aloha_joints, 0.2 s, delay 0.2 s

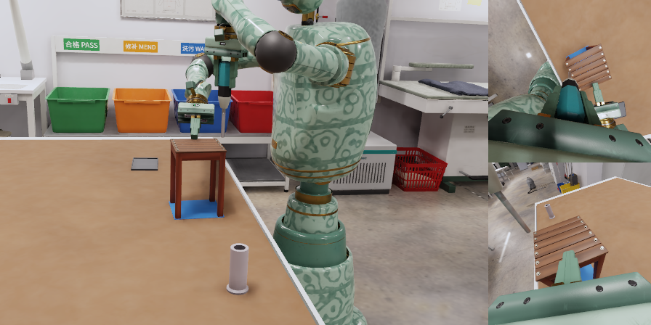R joints 83 29 -97 112 -126 25 7, 427 90 214, 15 86 -49, 99 -17 0, 0. L joints 108 47 -70 125 -120 137 83, 358 186 384, 0 -1 -100, 80 -60 1, 34. Torso joints 323. Base. Camera 620 1620 588, -21 -94 -28, -98 21 5
[1.878, 0.826, -1.221, 2.174, -2.086, 2.392, 1.453, 0.31, 1.449, 0.510, -1.701, 1.958, -2.192, 0.436, 0.125, 0.00, 0.323, 0.000, 0.000, 0.000]

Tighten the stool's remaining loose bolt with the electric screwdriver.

[1.826, 0.847, -1.230, 2.205, -2.109, 2.352, 1.472, 0.00, 1.450, 0.509, -1.705, 1.955, -2.188, 0.438, 0.123, 0.00, 0.323, 0.000, 0.000, 0.000]
